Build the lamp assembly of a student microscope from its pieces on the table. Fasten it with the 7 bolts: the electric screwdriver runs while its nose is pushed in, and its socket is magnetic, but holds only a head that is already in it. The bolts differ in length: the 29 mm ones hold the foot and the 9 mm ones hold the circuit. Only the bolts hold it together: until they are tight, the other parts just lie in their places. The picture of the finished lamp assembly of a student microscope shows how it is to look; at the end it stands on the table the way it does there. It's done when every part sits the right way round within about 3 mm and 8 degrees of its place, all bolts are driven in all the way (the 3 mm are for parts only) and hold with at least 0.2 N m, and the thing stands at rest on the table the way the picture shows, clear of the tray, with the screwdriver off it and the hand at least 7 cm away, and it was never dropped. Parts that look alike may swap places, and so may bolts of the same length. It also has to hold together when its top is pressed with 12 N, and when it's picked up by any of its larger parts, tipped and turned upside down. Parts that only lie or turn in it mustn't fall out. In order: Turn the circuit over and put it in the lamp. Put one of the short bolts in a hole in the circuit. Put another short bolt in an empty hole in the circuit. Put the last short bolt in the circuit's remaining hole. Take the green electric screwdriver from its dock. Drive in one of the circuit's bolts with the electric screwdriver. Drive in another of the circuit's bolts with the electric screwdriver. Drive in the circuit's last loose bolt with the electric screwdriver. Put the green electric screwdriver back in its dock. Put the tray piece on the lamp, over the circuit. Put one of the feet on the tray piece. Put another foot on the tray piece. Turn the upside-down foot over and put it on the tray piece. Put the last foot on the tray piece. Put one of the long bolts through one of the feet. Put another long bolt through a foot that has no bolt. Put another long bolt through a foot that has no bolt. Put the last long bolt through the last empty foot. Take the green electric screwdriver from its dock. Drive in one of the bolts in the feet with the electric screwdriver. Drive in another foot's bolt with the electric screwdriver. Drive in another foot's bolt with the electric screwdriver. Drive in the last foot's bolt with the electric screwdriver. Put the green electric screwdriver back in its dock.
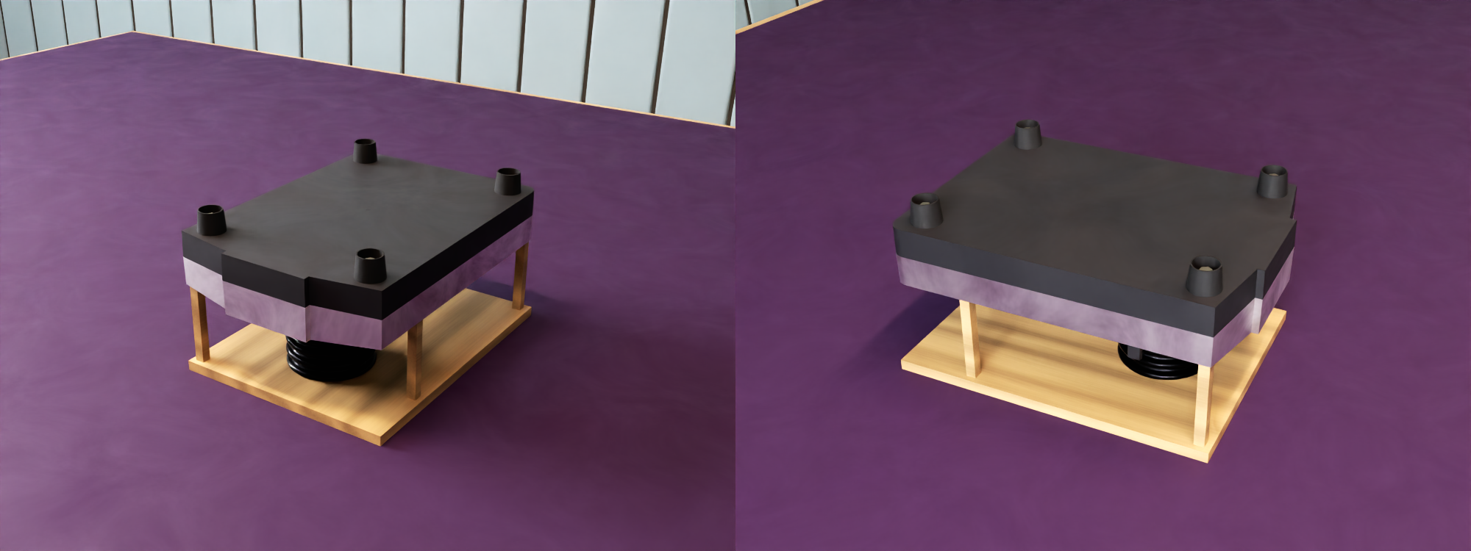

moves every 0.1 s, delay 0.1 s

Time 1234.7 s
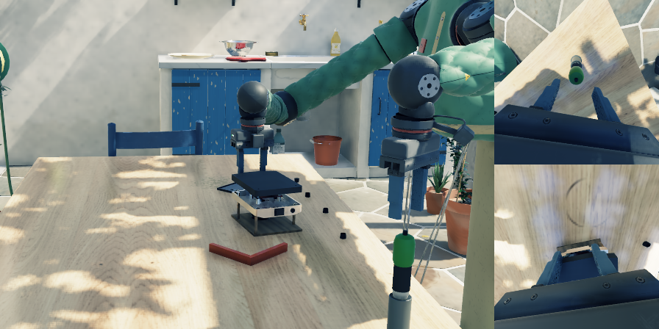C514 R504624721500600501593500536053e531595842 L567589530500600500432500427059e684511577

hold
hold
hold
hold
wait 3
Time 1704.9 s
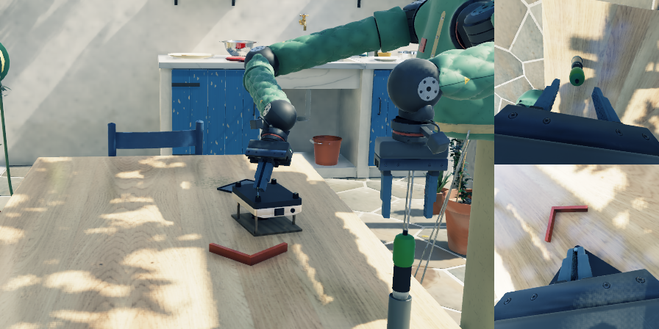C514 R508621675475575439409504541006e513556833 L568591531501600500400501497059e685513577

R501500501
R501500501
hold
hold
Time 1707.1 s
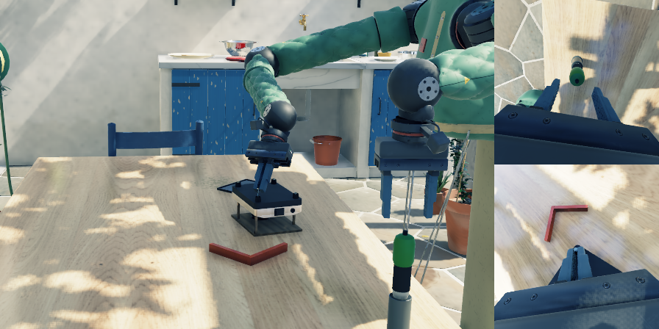C514 R509621675475576439409504541006e514557833 L568591531501600500400501497059e685513577

R500502501
hold
R501500501
hold
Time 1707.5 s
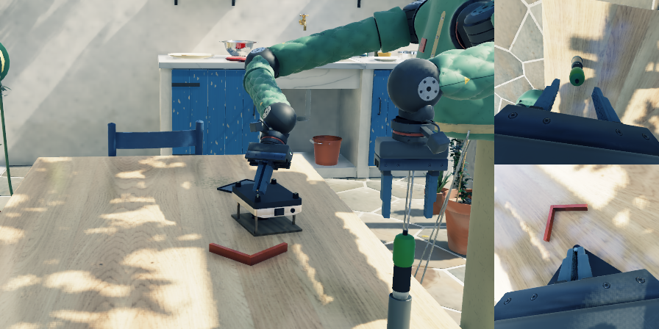C514 R508622675475576439409504541006e514557833 L568591531501600500400501497059e685513577

hold
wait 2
R501499501
hold
hold
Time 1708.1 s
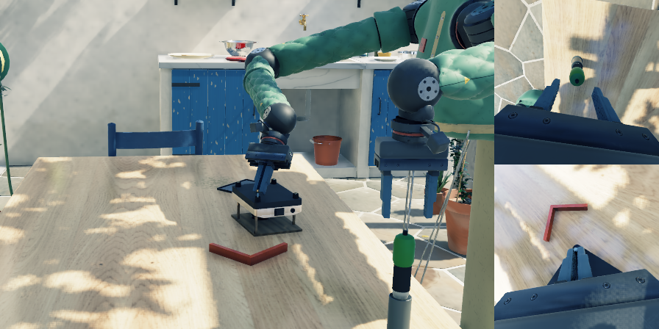C514 R508623675475576439409504541006e514558833 L568591531501600500400501497059e685513577

hold
R501498501
hold
hold
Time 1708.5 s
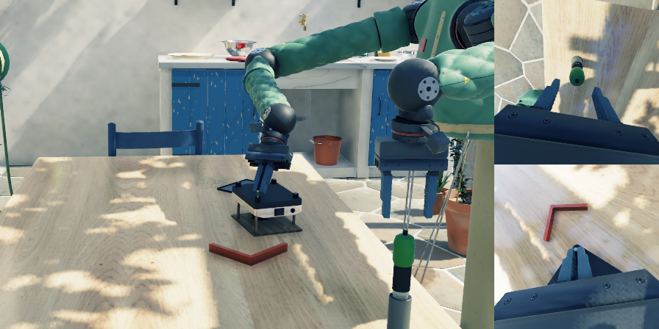C514 R508623675475576439409504541006e514558833 L568591531501600500400501497059e685513577

hold
hold
hold
hold
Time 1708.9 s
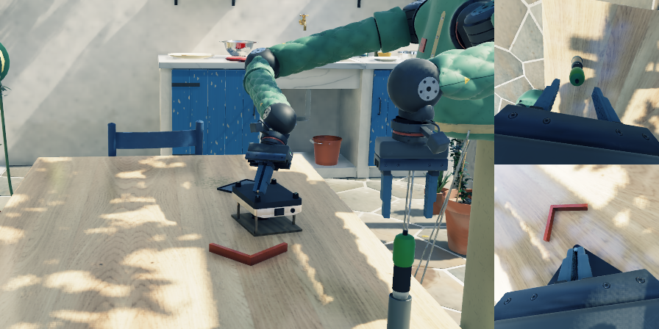C514 R508623675475576439409504541006e514558833 L568591531501600500400501497059e685513577

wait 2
R501499501
hold
R501500501e499498493
R501500501
R502500501
hold
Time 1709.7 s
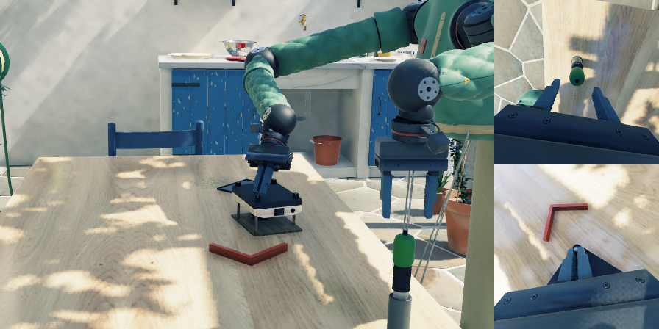C514 R508623675475576439409504541006e514557832 L568591531501600500400501497059e685513577

R501499502
R501499502500500500515
R501499501500500500507
hold
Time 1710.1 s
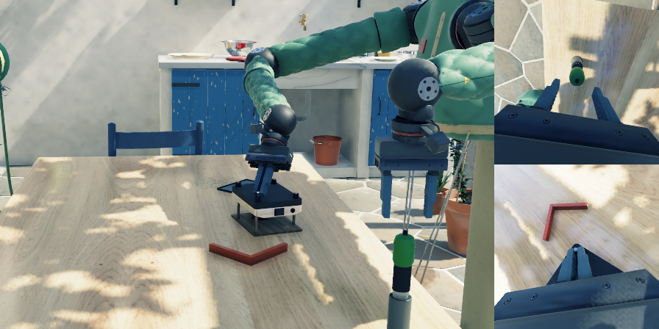C514 R509624675475576439409504541006e514557833 L568591531501600500400501497059e685513577

hold
hold
hold
hold
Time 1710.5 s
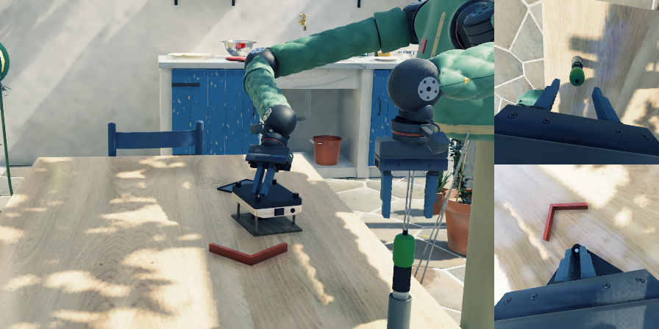C514 R509624675475576439409504541013e514557832 L568591531501600500400501497059e685513577

hold
R501496502
R501492503
R502488503
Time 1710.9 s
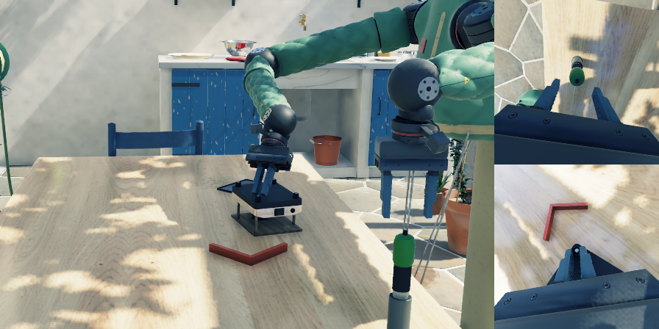C514 R509623675475576439409504541013e514557833 L568591531501600500400501497059e685513577

R503485504
R503483504
R502486504
R501489503
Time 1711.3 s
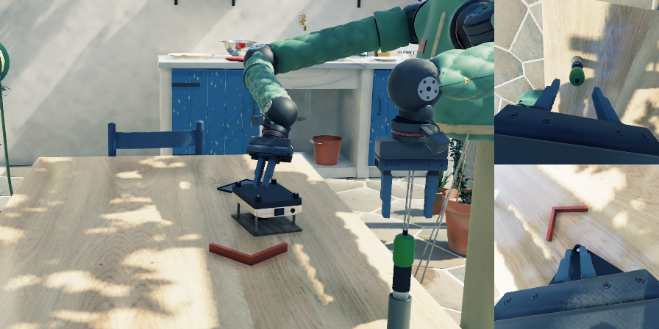C514 R509618676475576439409504541013e513554834 L568591531501600500400501497059e685513577

R501492503
hold
hold
hold
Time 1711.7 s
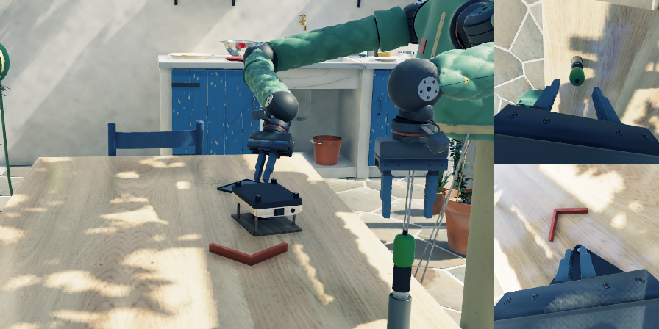C514 R510615677475576439409504541013e513553835 L568591531501600500400501497059e685513577

hold
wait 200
L501501501
L500504501
L500511501
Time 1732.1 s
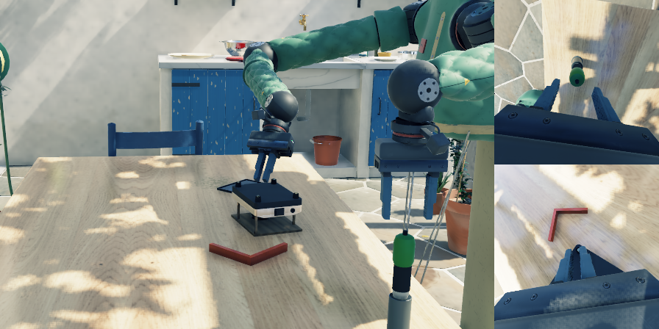C514 R509615677475576439409504541013e513553835 L568592530501600500400501497059e685513577

L500518501
L501523501
L501526501
L501525501
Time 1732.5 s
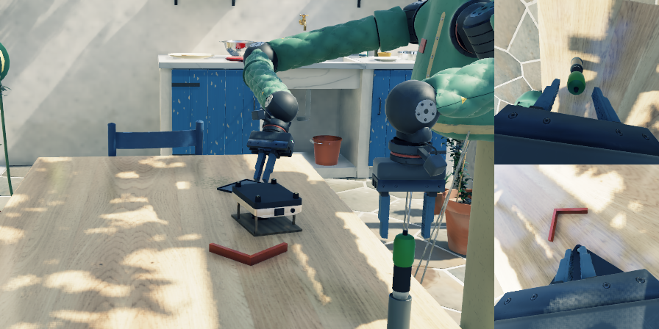C514 R509615677475576439409504541013e513553835 L567601530501600500400501497059e683515577

L501522502500500501500
L501517502
R501498501 L501512501
L501507501
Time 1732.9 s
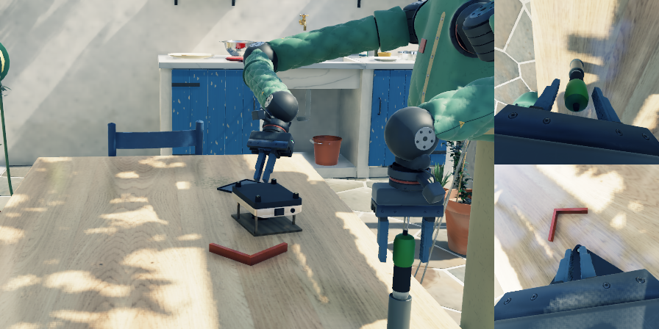C514 R509615677475576439409504541013e513553835 L567611531500600500400500497059e680516576

L501503501
L501500501
L501499501
L501498501500500500460
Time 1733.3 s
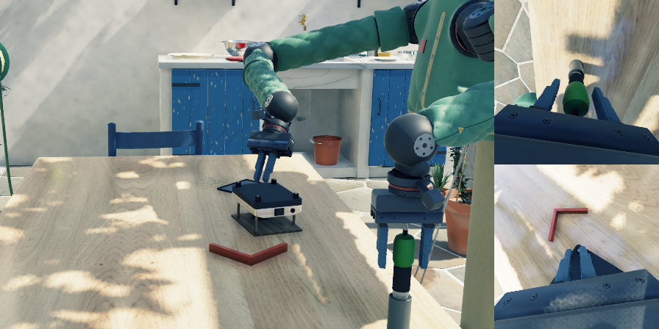C514 R509615677475576439409504541013e513553835 L567613530500600500400500497059e680517576

L501498501500500500460
L501498501500500500460
L501498501500500500462
hold
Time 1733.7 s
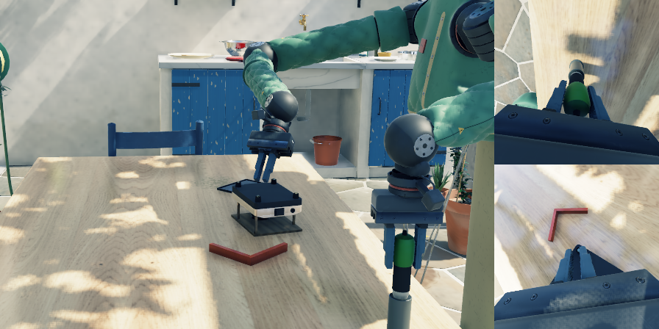C514 R509615677475576439409504541013e513553835 L567613530500600500400500497037e680517576

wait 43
R500498505501500500500 L501496501
R500497511e498493501 L501493501
R498495522503500499500 L501485501
R497494532505500498500 L501477502
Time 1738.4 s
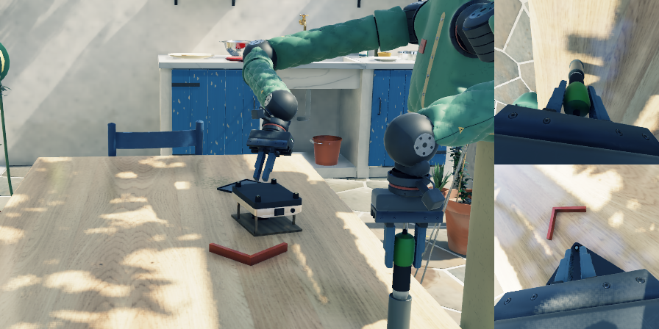C514 R509615680476577440409503542013e512551837 L567612530500600500400500497036e680517576

R496492541507500497500 L501467502
R494492548508500497500e498477526 L501460502
R494492550509500497500 L500457502
R493492550509500496500 L500458503
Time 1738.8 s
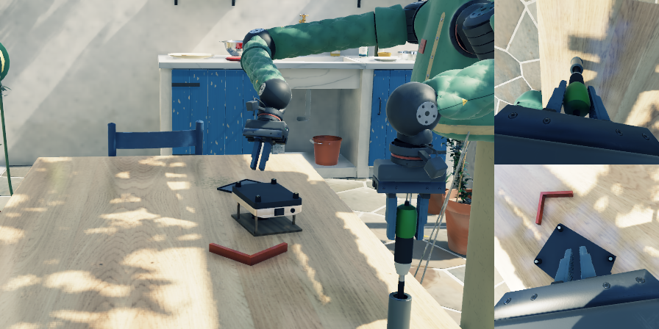C514 R507612698479583449409503542013e512543849 L568598531500600500400500497036e683514577

R493492550509500496500e502478527 L496462509
R494492550509500496500 L493469518e494506498
R494492550509500497500 L489478528
R494493550510499497500 L484486536
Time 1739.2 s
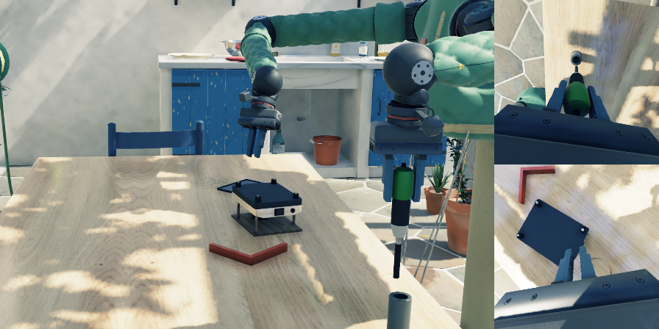C514 R505609720484590460410503543013e513533864 L565584536500600500400500497036e685512577

R493492550510500496500e506482524 L481491542
R494493550509500496500 L481493544e483509496
R494492550509500497500e508484525 L481494544
R495493552509500497500 L481496546e481516496
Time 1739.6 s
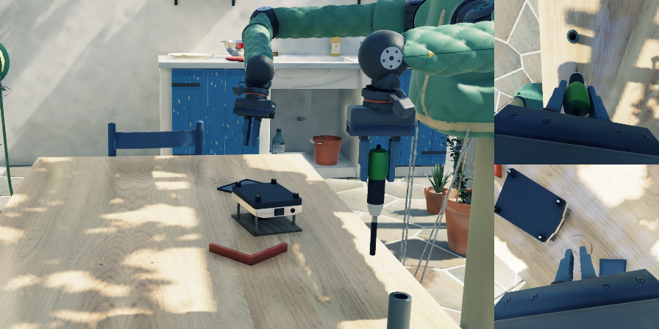C514 R502607742489596473409502542013e517525878 L557581555500600500400500497036e683513577

R494489549509500497500e509484522 L482493544
R495494550509500496500 L482498545e478516496
R492489549509500497500e510485521 L481495545
R494494549509500496500 L482499545
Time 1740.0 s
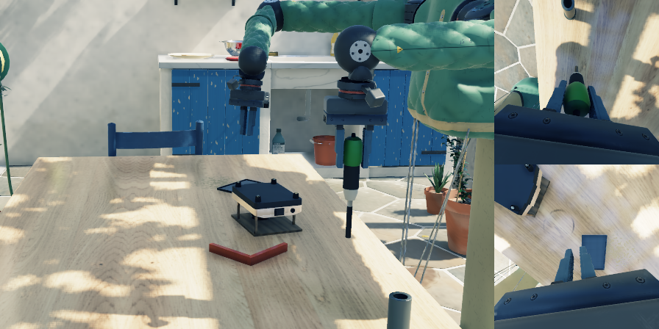C514 R500603764494599485410501543013e523519892 L549581574500600500400500497036e677516576

R493489545509500497500 L481496544
R495493541508500497500e508490514 L482499544
R496494531506500498500 L482499544
R497494521504500499500 L482498545
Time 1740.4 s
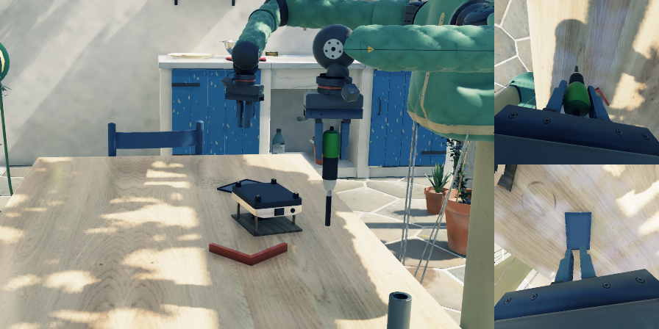C514 R497600783499600497409500543013e529514902 L541581594500600500400500497036e668522575

R499497511 L482499545
L482499545500500500500
L482499545
L481499545
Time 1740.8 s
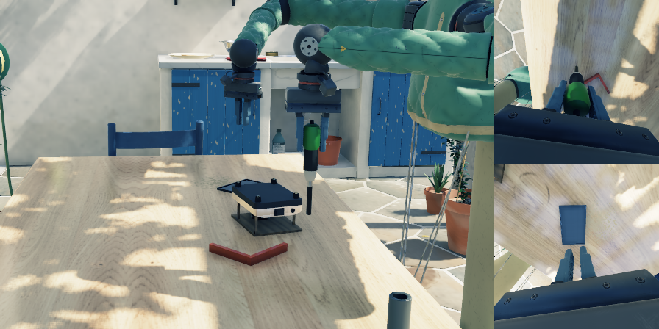C514 R497600786500600499410500543013e531513905 L533581614500600500400500497036e656527575

R501498501 L481499545e457515504
L480499546
L481499546
L481501545
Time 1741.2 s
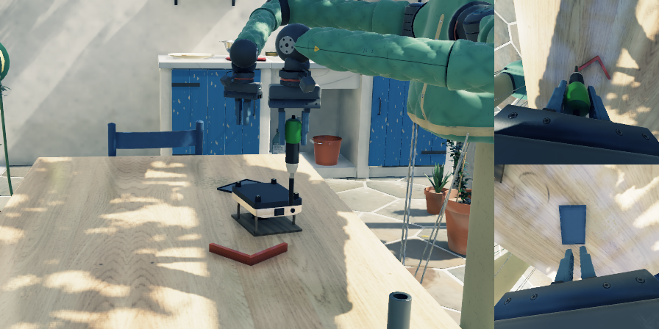C514 R497600786500600500410500543013e531514905 L525582634500600500400500497036e640533577

L481503544
L481503545
L481503544
L481504545
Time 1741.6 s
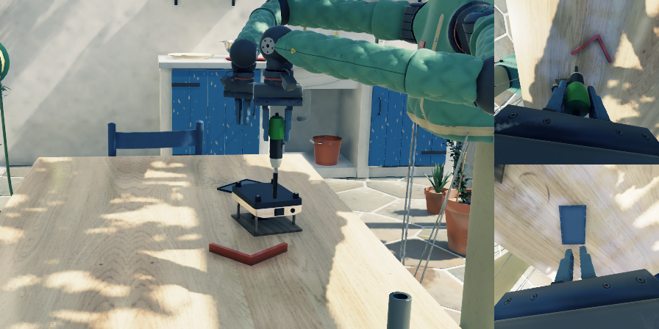C514 R497600786500600500409500543013e531513905 L517584653500600500400500497036e623540581

L483504543
L485503538
L490502528
L494500518
